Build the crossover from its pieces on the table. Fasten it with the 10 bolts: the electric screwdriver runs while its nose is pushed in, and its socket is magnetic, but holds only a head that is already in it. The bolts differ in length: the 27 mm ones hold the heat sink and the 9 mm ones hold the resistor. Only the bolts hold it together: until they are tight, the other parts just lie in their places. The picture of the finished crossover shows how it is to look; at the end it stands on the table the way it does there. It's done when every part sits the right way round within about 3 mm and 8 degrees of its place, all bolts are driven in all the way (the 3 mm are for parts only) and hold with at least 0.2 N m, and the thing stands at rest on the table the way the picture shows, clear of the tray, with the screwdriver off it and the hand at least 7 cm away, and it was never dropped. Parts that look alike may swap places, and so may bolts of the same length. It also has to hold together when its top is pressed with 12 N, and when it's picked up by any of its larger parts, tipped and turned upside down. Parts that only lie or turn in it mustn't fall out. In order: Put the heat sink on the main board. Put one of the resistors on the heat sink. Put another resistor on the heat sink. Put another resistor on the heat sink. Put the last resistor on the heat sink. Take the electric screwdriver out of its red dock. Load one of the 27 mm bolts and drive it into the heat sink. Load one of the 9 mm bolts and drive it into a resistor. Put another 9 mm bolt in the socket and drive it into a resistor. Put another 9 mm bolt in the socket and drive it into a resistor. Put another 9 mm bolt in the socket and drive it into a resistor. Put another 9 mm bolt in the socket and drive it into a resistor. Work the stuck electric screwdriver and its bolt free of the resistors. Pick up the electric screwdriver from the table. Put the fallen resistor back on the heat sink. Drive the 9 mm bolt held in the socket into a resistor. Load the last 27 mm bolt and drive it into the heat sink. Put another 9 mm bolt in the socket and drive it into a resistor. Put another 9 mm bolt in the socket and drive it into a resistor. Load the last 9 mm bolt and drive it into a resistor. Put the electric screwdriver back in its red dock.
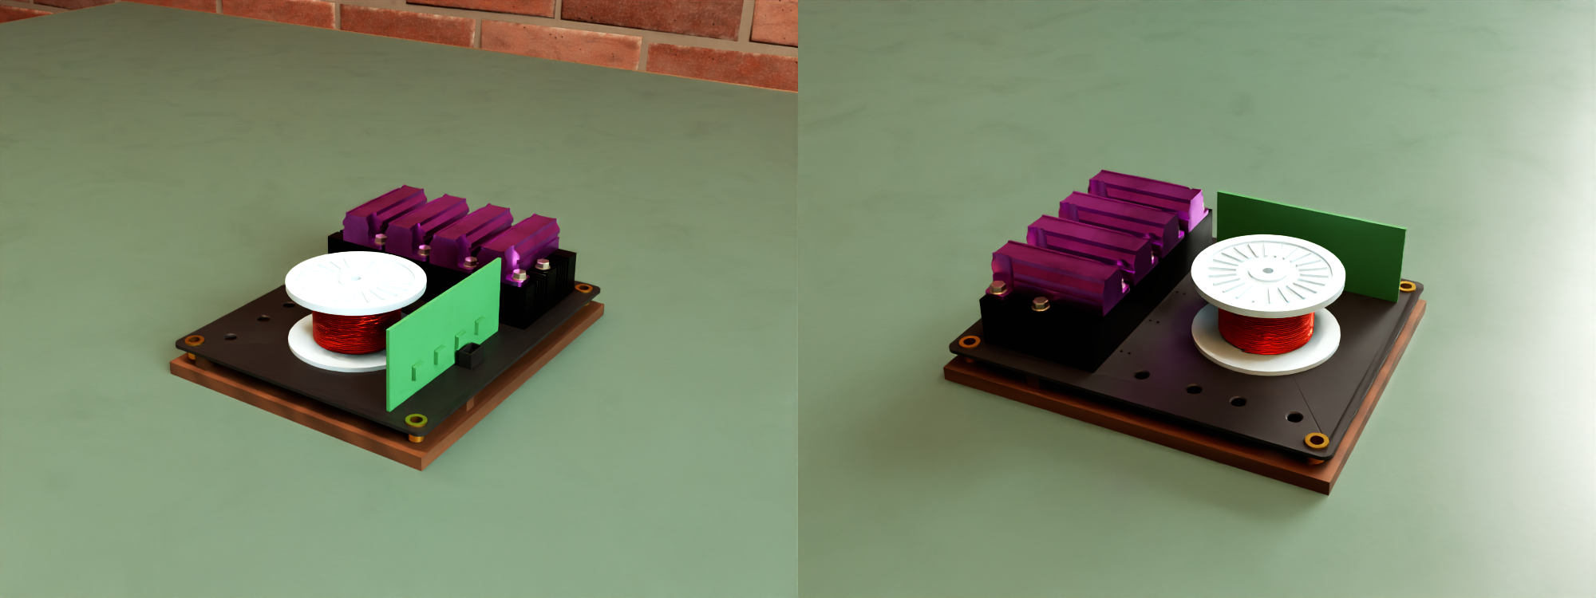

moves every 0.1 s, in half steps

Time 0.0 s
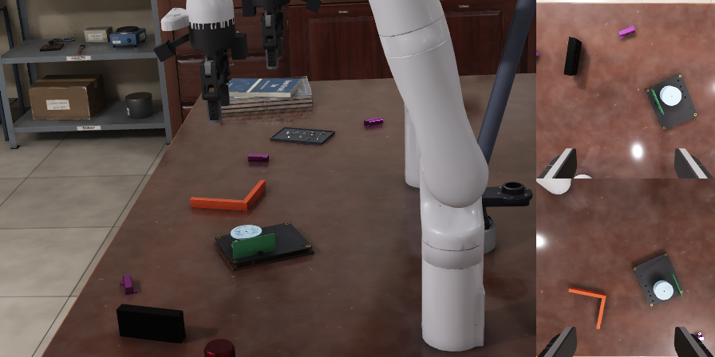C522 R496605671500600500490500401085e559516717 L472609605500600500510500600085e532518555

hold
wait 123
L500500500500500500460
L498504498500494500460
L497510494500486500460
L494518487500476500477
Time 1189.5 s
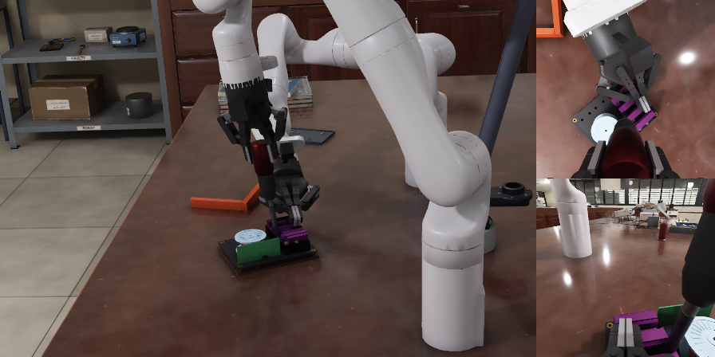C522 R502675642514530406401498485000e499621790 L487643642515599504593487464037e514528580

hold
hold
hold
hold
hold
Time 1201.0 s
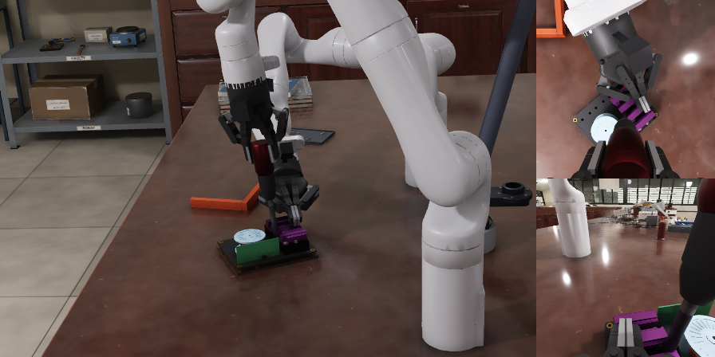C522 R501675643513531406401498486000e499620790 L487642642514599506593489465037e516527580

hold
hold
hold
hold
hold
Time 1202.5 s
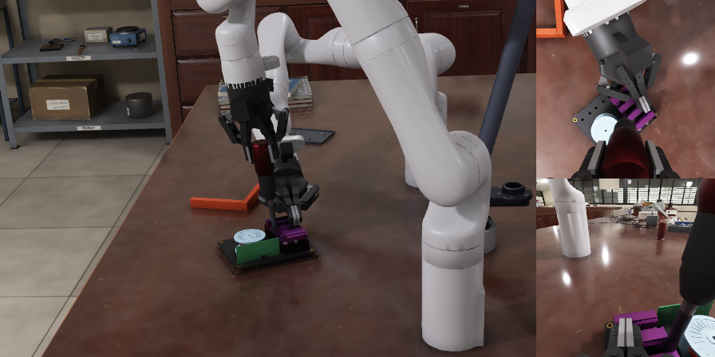C522 R501675643513531406401498486000e499620790 L487642642514599506593489465037e516527580

L473476498502496502500
R510540500 L476474500
R508540501 L478474499
L480472501503498504500
R507540503 L482472503
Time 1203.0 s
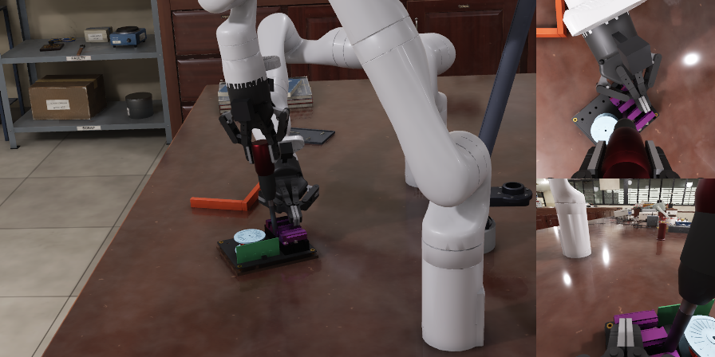C522 R501675643514530406401499485000e499621790 L488642642513599506593490466037e517527579

L480472503503498504500
hold
hold
hold
hold
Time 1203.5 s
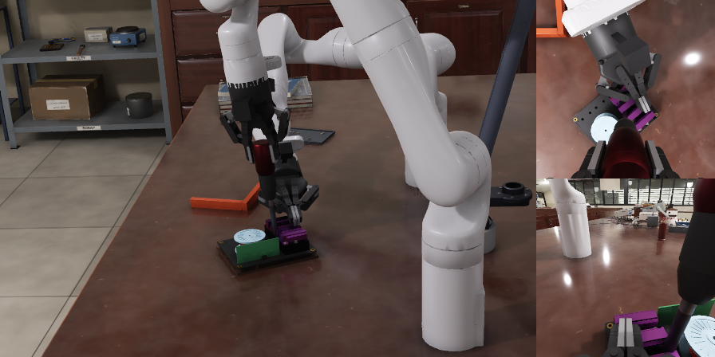C522 R501675643514530406401499485000e499621790 L488642642512599506593490465037e517527579

hold
hold
hold
hold
hold
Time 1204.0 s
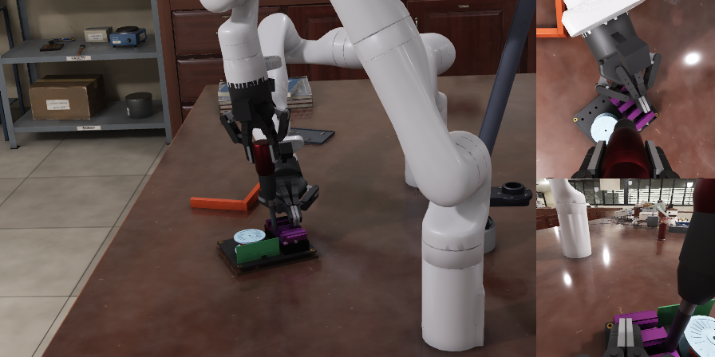C522 R501675643514530406401499485000e499621790 L488642642512599506593490466037e517527579

hold
hold
hold
hold
hold
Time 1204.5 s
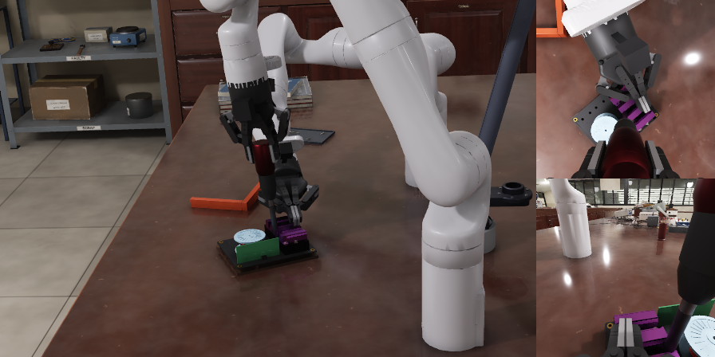C522 R501675643514530406401499485000e499621790 L488642642512599506593490465037e517527579

hold
hold
hold
hold
hold
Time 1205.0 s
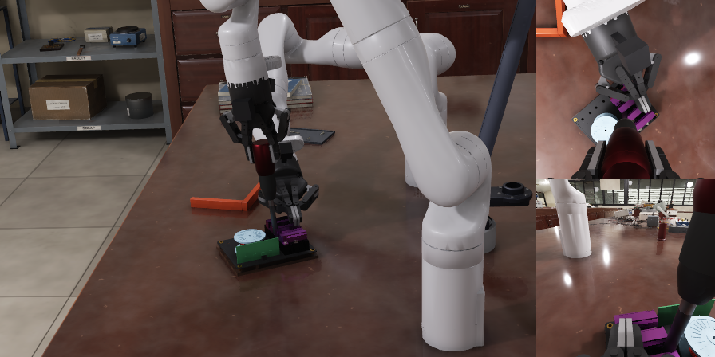C522 R501675643514530406401499485000e499621790 L488642642512599506593490465037e517527579

hold
hold
hold
hold
hold
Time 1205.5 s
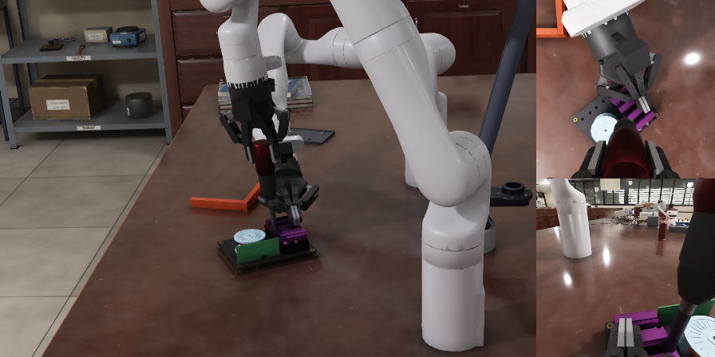C522 R501675643514530406401499485000e499621790 L488642642512599506593490466037e517527579

hold
hold
hold
hold
hold
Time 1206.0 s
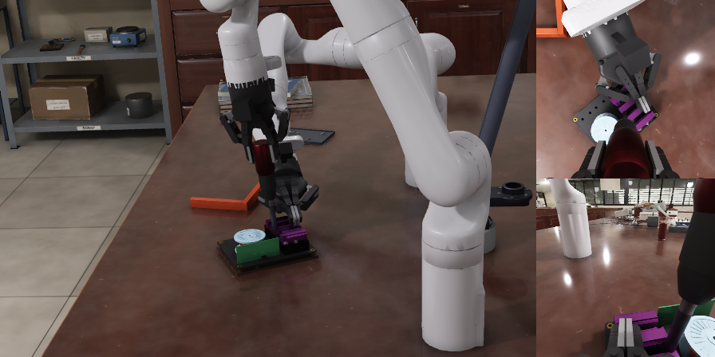C522 R501675643514530406401499485000e499620790 L488642642512599506593490465037e517527579

hold
hold
hold
hold
hold
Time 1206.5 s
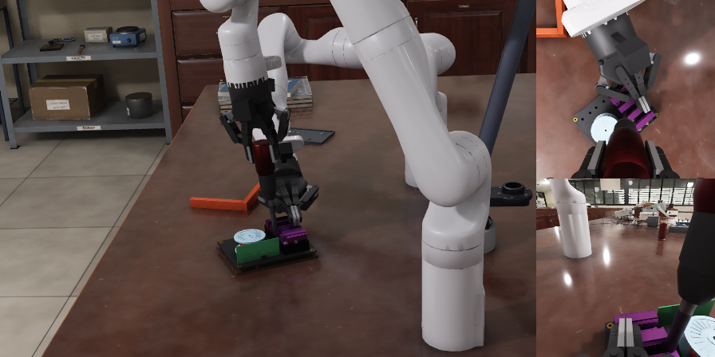C522 R501675643514530406401499485000e499620790 L488642642512599506593490465037e517527579

hold
L480470503
R505542503 L484470502503498504500
L488468502503498506500
R502542502 L490468502
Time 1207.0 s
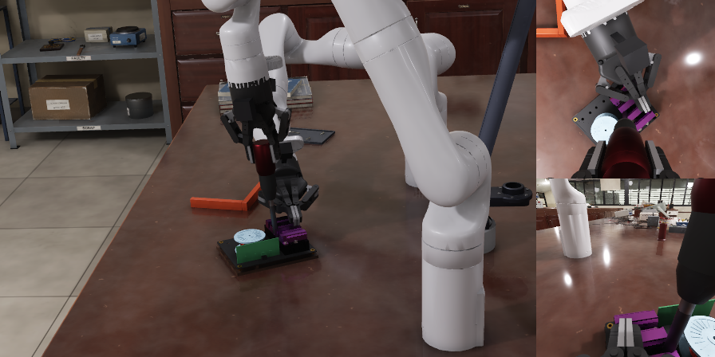C522 R501675643514530406401499485000e499621790 L488642642511599506594491466037e518526579

R500544502 L492466501503498506500
L494466501503500506500
R498544502 L494466503503500506500
L492466503
hold
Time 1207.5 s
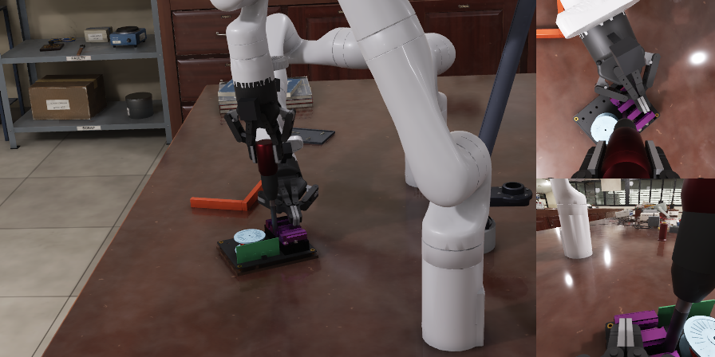C522 R501675643515530406401499484000e499621790 L489642641509599507594494466037e520525578

hold
hold
hold
hold
hold
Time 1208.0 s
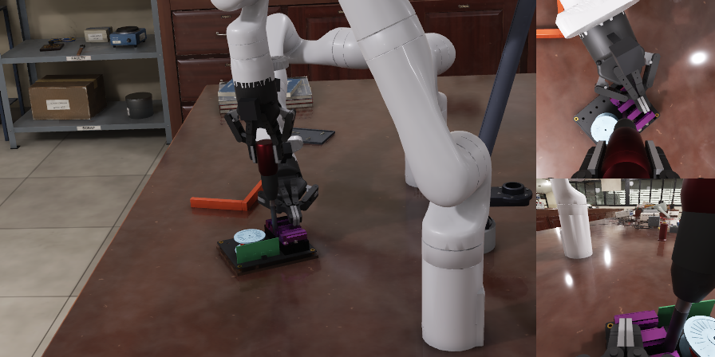C522 R501675643515530406401499484000e499621790 L489642641509599507594494466037e520525578

hold
hold
hold
hold
hold
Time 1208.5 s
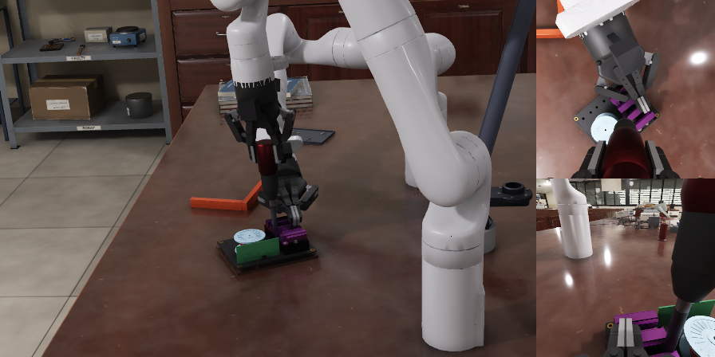C522 R501675643515530406401499484000e499621790 L489642641509599507594494466037e520525578

hold
hold
hold
hold
hold
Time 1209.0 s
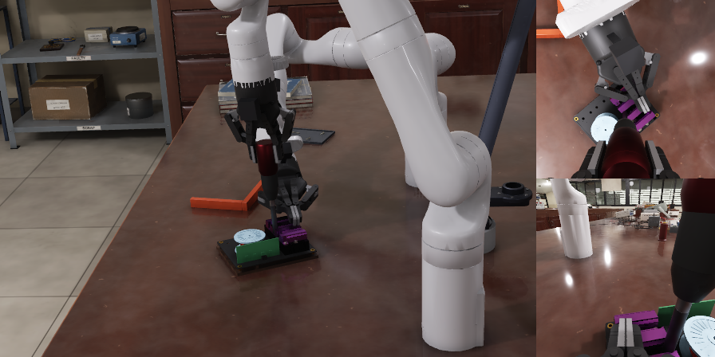C522 R501675643515530406401499484000e499621790 L489642641509599507594494466037e520525578

hold
hold
hold
hold
hold
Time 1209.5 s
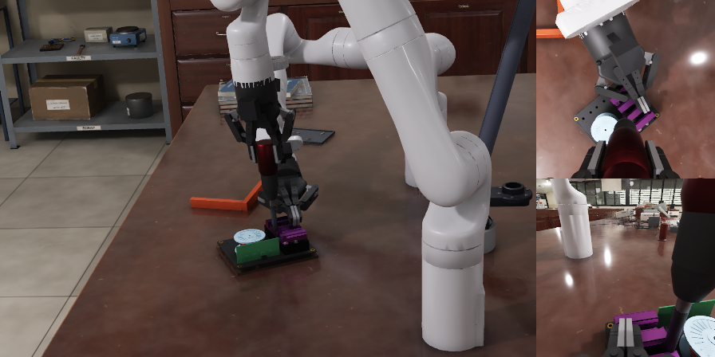C522 R501675643515530406401499484000e499621790 L489642641509599507594494466037e520525578

hold
hold
hold
hold
hold
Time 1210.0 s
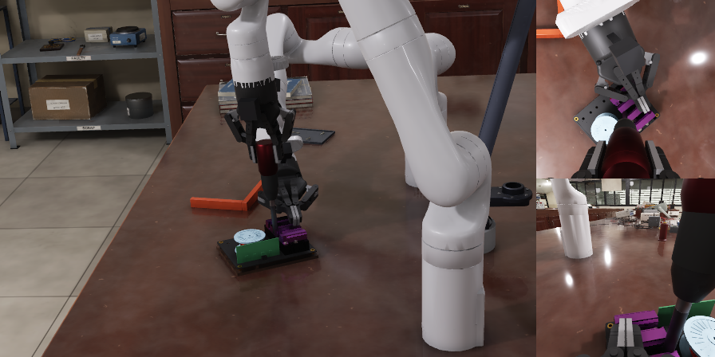C522 R501675643515530406401499484000e499621790 L489642641509599507594494466037e520525578

hold
hold
hold
hold
L490466503
